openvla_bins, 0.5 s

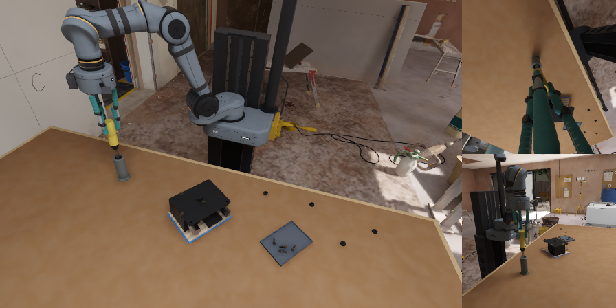R -404 -92 808, -8 77 64, 14 -62 77, 34. Base. Camera 704, 8 -77 -63

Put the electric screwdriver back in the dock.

126 147 144 128 128 128 0 128 128 128
